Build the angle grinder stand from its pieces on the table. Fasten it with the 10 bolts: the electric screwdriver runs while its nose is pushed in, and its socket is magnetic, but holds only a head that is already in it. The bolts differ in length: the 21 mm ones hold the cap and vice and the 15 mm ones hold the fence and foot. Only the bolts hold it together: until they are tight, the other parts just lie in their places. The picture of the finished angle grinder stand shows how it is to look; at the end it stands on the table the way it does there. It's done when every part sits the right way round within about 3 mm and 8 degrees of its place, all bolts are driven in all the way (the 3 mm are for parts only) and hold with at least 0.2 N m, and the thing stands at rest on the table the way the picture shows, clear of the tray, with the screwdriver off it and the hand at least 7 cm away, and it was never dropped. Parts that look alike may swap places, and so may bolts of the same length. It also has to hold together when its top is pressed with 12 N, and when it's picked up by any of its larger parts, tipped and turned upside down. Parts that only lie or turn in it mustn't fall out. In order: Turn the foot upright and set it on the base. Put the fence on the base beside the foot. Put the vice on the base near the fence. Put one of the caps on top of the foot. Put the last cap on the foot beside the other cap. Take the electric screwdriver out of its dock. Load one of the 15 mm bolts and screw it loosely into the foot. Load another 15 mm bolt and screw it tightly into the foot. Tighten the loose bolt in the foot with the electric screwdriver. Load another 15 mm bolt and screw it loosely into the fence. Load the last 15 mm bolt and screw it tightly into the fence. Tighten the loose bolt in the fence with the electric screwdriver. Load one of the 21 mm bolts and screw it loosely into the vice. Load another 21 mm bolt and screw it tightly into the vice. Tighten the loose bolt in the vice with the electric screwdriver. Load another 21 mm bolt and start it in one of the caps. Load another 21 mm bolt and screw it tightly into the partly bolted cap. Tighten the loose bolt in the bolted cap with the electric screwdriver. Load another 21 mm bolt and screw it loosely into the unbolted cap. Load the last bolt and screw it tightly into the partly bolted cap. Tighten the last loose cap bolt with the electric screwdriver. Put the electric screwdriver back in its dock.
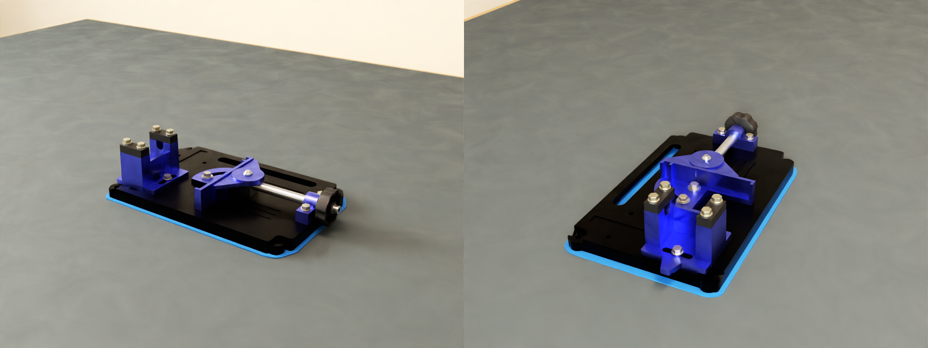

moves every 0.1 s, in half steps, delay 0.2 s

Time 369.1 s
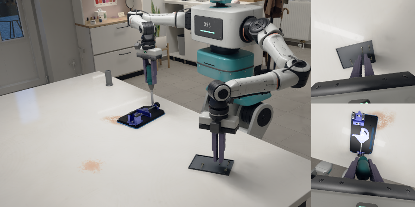C522 R485643649501600501426500568035e468573722 L549670513504600497588495453009e617601536

R500504500
R500498500
hold
hold
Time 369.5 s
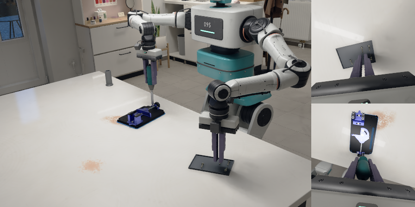C522 R485644649501600501426500568035e468573722 L549670513504600497588495453009e617601536

hold
hold
hold
R500500500
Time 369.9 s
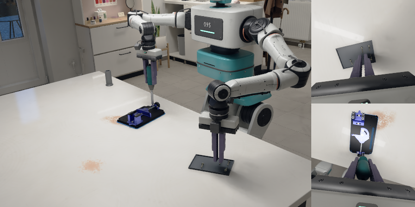C522 R485644649501600501426500568035e468573722 L549670513504600497588495453009e617601536

R502504499
R502508499
R502512499
R500512500
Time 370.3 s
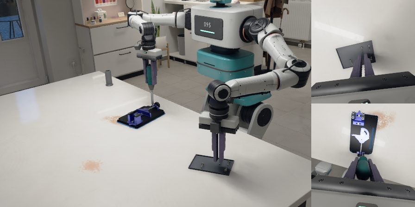C522 R485644649500600501426500568035e468573722 L549670513504600497588495453009e617601536

R500510500
hold
hold
hold
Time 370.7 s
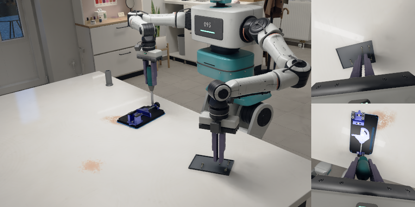C522 R485645649500600501426500568035e468574722 L549670513504600497588495453009e617601536

hold
R500508500
hold
R500510500
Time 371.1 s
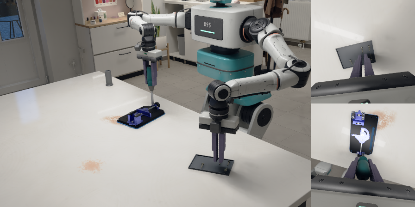C522 R485645649500600501426500568035e468574722 L549670513504600497588495453009e617601536

hold
hold
hold
hold
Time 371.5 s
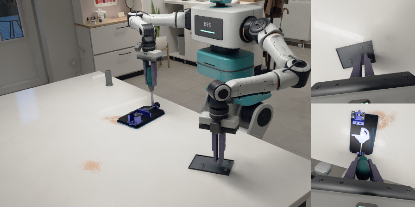C522 R485645649501600501426500568035e468574722 L549670513504600497588495453009e617601536

R502506499
R502508499
hold
R500508500
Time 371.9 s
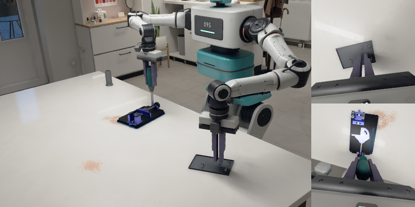C522 R485646649500600501426500568035e468574722 L549670513504600497588495453009e617601536

hold
hold
R500508500
hold
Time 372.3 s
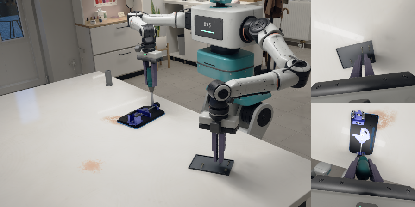C522 R485646649500600501426500568035e468574722 L549670513504600497588495453009e617601536

R500508500
hold
R500508500
hold
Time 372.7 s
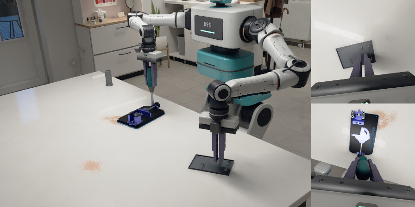C522 R485646649501600501426500568035e468574722 L549670513504600497588495453009e617601536

R500508500
hold
R500510500
hold
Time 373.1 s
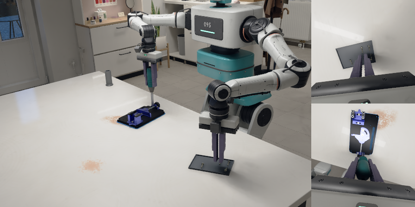C522 R485647649501600501426500568035e468574722 L549670513504600497588495453009e617601536

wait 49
L501502502
L502504504
L503506507
L504506509
L503506507
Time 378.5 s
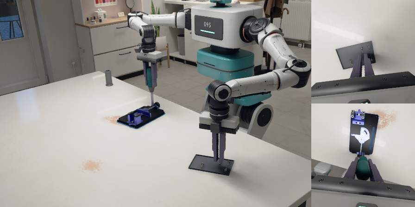C522 R485647649501600501426500568035e468575722 L549671514504600497588495453009e618601536

L503506507500498500500
L503506507
L503504507
L503506505
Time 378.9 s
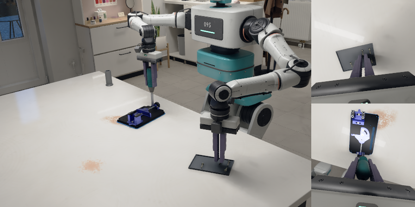C522 R485647649501600501426500568035e468575722 L550672516504600497588495454009e619601536

L503508505
L503508505
L501510502
L500510500
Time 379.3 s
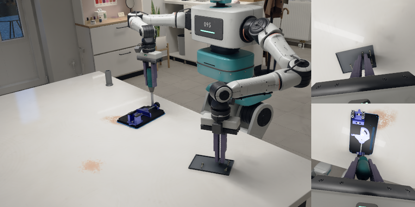C522 R485647649501600501426500568035e468575722 L551673517504600497589495454009e620601536

L498510501
L497510499
L499510498
L500508500
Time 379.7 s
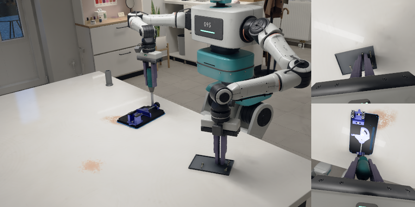C522 R485647649501600501426500568035e468575722 L551675517504600497589495454009e620601536

hold
hold
hold
hold
L500504500500500500491
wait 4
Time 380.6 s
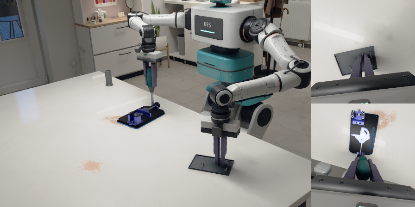C522 R485647649501600501426500568035e468575722 L551676517503600497589496454009e620602536

hold
R500504500 L500500500
R502492499 L502486499
R502474499 L497470503503498501500
R502454499 L485460525511492506500
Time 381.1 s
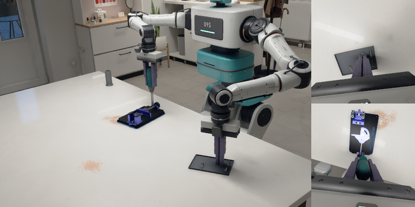C522 R485646649501600501426500568035e468574722 L551676517504600497589496454003e620602536

R499434494 L472460548520484510500
R503430477 L457468568529476515500
R509432458 L446472582539472517500
R514440439 L441472591543470517500
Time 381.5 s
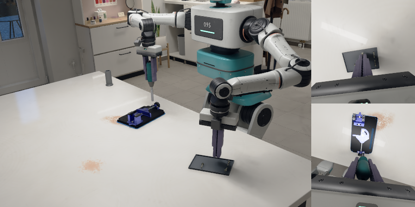C522 R485637649501600500426500568035e468571722 L548669523499600505591503459003e621600536

R516448424 L442470593544470515500
R518452419 L442468593545472512500
R517452417 L443468590547472511500
R517452417 L443468590549474510500
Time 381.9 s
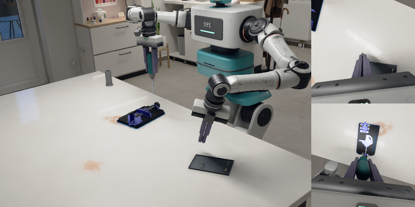C522 R488624636501600501426500568035e468564708 L535662542484593532596522485003e619603537

R518452419 L442466589551474510500
R518454424 L444466588551476505500
R516456429 L445464587553480504500
R513462437 L445464587552482503500
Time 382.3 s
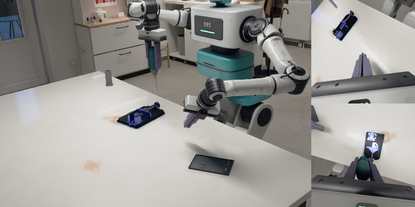C522 R492614618501600501426500568035e473558689 L522654562468575558595529514003e617608539

R511468447 L447464586554482502500
R507476464 L449464585553486500500
R504484476 L452466577548490500500
R503492488 L458468566542492500500
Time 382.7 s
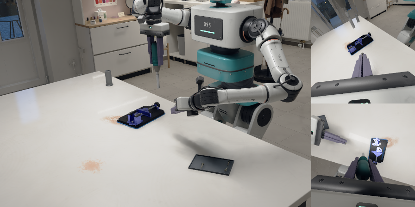C522 R495606604501600501426500568035e480553676 L510646581457547577590520538003e613618543

L465474554535494499500
L475482542526496499500
L485488529518498501500
R500498500 L493494514509498500500
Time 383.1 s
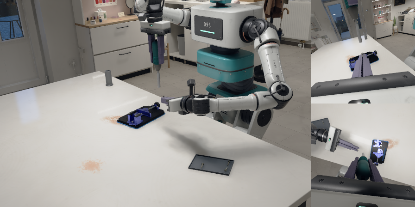C522 R495604601501600501426500568035e482552673 L501639596453520586588505548003e608627549

hold
hold
hold
L500500500
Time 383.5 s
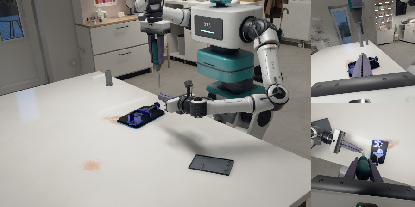C522 R495604601501600501426500568035e482552673 L498637599451513586587501549003e607630552

R500498500
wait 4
R504502494
R508510483
R506516484
R503518492
R501514497
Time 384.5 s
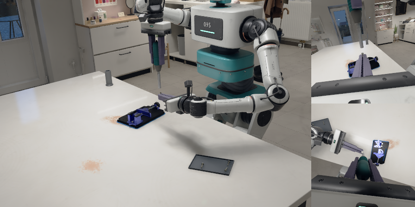C522 R496605599501600501426500568035e483553671 L498637599451513586587501549003e606629552

R502508499
R502504499
R501504502
R501502502
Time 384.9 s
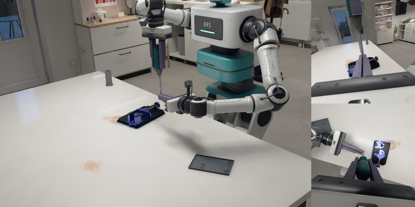C522 R496609598501600501426500568035e483554670 L498637599451513586587501549003e606629552

R500500500 L500498500
hold
hold
hold
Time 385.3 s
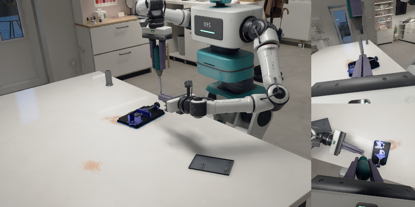C522 R496609598501600501426500568035e483555670 L498637599451513586587501549003e606629552

hold
R499500503
R499502503
hold
R498504501 L500498500503500501500
R500506500
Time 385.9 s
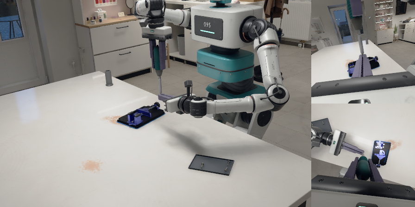C522 R496609598501600500426501568035e482555671 L498637599451513586587501549003e606629552

R500510500
R500514500
R500516500
hold
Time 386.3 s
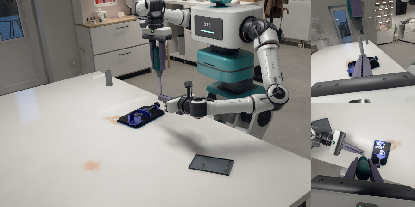C522 R496610598501600500426501568035e482555671 L498638599451513586587500549003e606630552

hold
R500498500
R500494500 L500494500
hold
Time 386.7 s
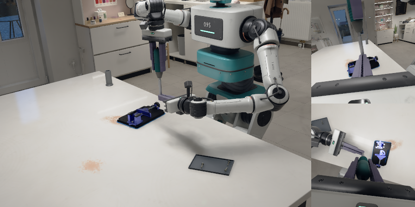C522 R496611598501600501426500567035e482556670 L498638599451513586587500549003e606630552

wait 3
L500500500500500500514
L500500500500500500511
hold
hold
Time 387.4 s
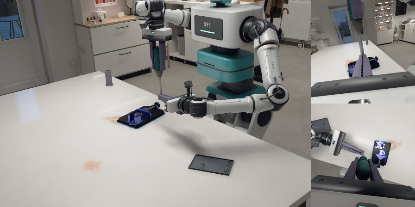C522 R496611598501600501426500568035e482555670 L498637599451513586587501549003e606630552

R500494500
R500476500
R495466503 L504502498
R477478508 L511500486
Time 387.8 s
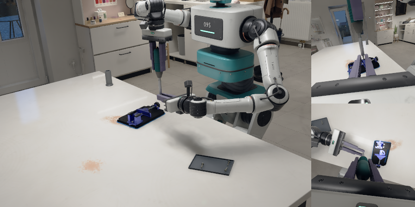C522 R496611598501600501426500568035e482556670 L498637599451513586587501549014e606630552

R456502514 L517500470497500499500
R437526520 L525506453491502500500
R426542525 L530510440483502501500
R422548527 L529522425465504501500
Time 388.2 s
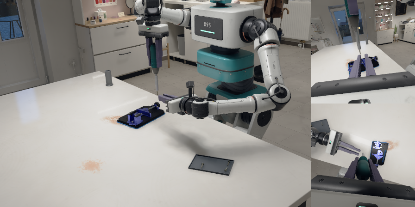C522 R491608600501600501426500567035e481554672 L500637596451513586587501549014e608629551

R422546527 L530532413451508498503
R423544524 L532536406444512497500
R428544525500502500500 L533536403441514496500
R438536524 L534534403443516496500
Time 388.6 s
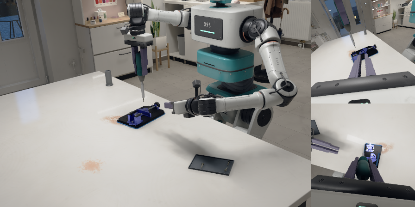C522 R475618605501600501426500567035e476560680 L507642580454534582589512545014e611621545

R451528518 L534534403445520495494
R468522512 L534534403444522493500
R483518506 L535532400446522492493
R492508502 L535530400447524489500
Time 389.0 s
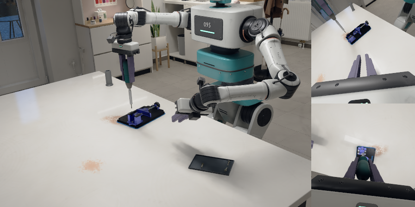C522 R461626610501600500427501568035e473565684 L514650560465567565594525525017e610611539

R498500501 L535528400448528487500
L535526400449530484500
L535524400450528483500
L534522403454528482500
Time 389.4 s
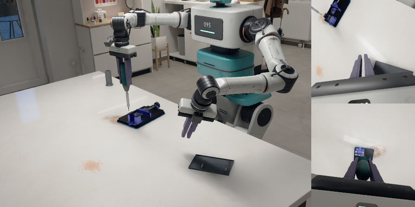C522 R458629611501600500427500568035e472567685 L522657538481590538597523496009e606604536

L531524411459528482500
L523530430468522484500
L514534454479514488500
L505534478489506494500
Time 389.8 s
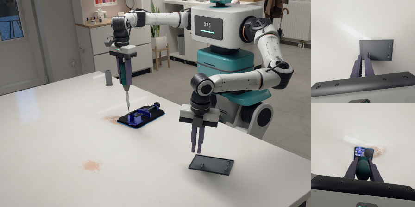C522 R458629611501600501427500568035e472567685 L530663516499600508595504470009e601600535

L501528493
L500516500
L500506500
hold
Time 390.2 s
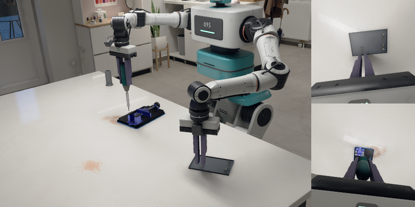C522 R458629611501600500427500568035e472567685 L532670510504600498593495464009e599601536

hold
hold
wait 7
R500502500
R500504500
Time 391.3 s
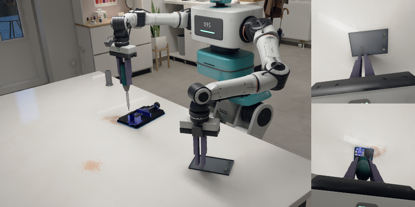C522 R458629611501600500427500568035e472567685 L532670509504600498593495464009e599602536

R500506500
R502506499
R502506499501498502500
R500506500
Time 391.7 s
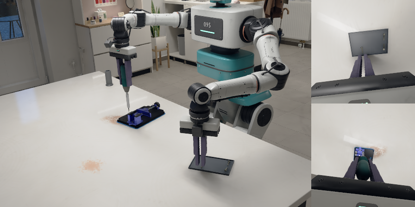C522 R458630611501600500427500568035e472567685 L532670509504600498593495464009e599602536

R500504500500500500500
R501504502
R501504502
R500504500
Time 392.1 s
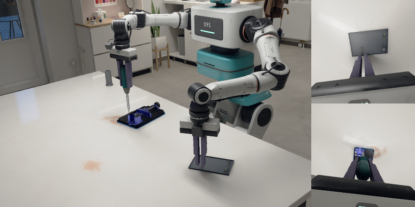C522 R458632611501600501426500568035e472568685 L532670509504600498593495464009e599602536

R498506501
R500506500
R500508500
R500508500
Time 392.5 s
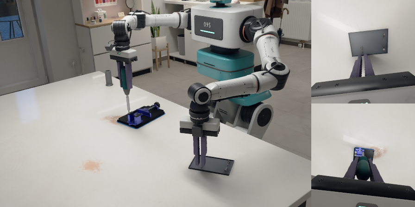C522 R458634611501600501426500568035e472569685 L532670509504600498593495464009e599602536

R500508500
R500506500
hold
hold
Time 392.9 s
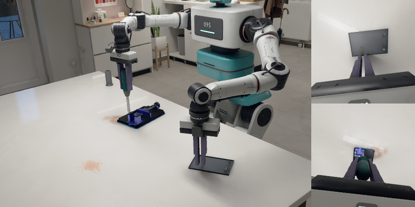C522 R458636611501600501426500568035e472570685 L532670510504600498593495464009e599602536

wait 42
L501500502
R497502499 L502502504
R497500499 L503506505
R501500497 L502508508
R504500498 L502506508
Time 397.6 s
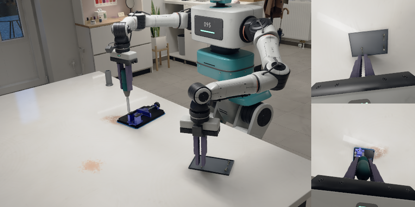C522 R458636611501600501426500568035e472570685 L532670510504600498593495464009e599602536

R504500500 L503506507
L503506507
R502500504 L503506507
R499500503 L503506507
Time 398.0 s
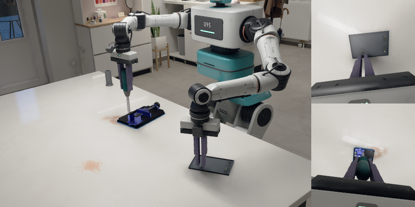C522 R459636611500600501426499568035e472570685 L533672512504600498593495464009e601602536

R496500502 L503506507
L501508506
R497500499 L499510503
R498500496 L501510502
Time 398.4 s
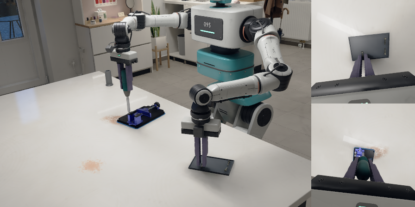C522 R458636611501600500426500568035e472570686 L534673513504600498593495464009e602603536

R499500498 L501510502
L500510500
R501500502 L499508498
L499506498
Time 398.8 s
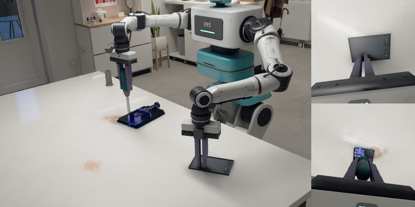C522 R458636611501600501426500568035e472570684 L534675514504600498593495464009e602604536

L500504500
hold
hold
hold
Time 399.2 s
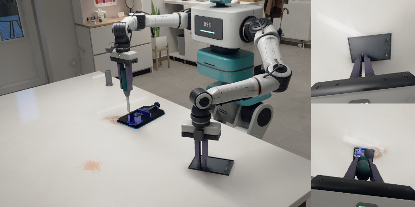C522 R458636611501600500426500568035e472570685 L534676514504600498593495464009e602604537

hold
L500504500500500500491
hold
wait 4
L502496499
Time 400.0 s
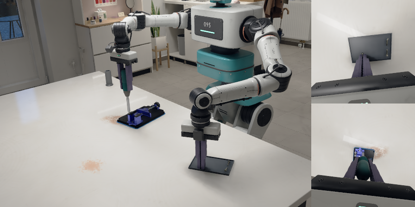C522 R458636611501600500426500568035e472570685 L533676514504600498593496464003e602604536

R500504500 L502480499
R500506500 L496466511503496503500
R500510500 L488460532512492508500
R500512500 L478464557523484511500
R500512500 L468468579534478515500
